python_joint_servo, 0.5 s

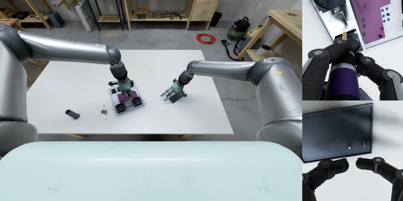R joints 81 33 -114 81 -48 -2 14, 594 -182 52, 13 17 -98, -55 83 7, 9, tips 0 -15 129, 23 101 131, 0 12 131, -23 103 129. L joints 100 31 -120 103 -60 0 -20, 526 155 159, 7 -4 -100, 100 0 7, 24, tips 0 9 144, 23 -2 147, 0 -33 146, -23 10 140. Torso joints 801. Base. Head 0 60. Camera 123 0 750, 49 0 -87, 0 -100 0
right.servo_j([1.418, 0.583, -1.988, 1.412, -0.835, -0.035, 0.251])
right.gripper.move(0.009)
right.move_thumb(0.000, -0.015, 0.129)
right.move_index(0.023, 0.101, 0.131)
right.move_middle(0.000, 0.012, 0.131)
right.move_ring(-0.023, 0.103, 0.129)
left.servo_j([1.744, 0.539, -2.102, 1.796, -1.049, -0.007, -0.346])
left.gripper.move(0.024)
left.move_thumb(0.000, 0.009, 0.144)
left.move_index(0.023, -0.002, 0.147)
left.move_middle(0.000, -0.033, 0.146)
left.move_ring(-0.023, 0.010, 0.140)
torso.move(0.801)
base.move(0.000, 0.000, 0.000)
head.move(-0.002, 1.049)

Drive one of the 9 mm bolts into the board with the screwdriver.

right.servo_j([1.360, 0.539, -2.036, 1.322, -0.745, -0.027, 0.212])
right.move_thumb(0.000, -0.014, 0.129)
right.move_index(0.023, 0.103, 0.128)
left.servo_j([1.706, 0.531, -2.113, 1.781, -1.025, -0.037, -0.354])
left.gripper.move(0.009)
left.move_thumb(0.000, -0.009, 0.135)
left.move_index(0.023, -0.001, 0.146)
left.move_middle(0.000, -0.006, 0.138)
left.move_ring(-0.023, 0.011, 0.140)
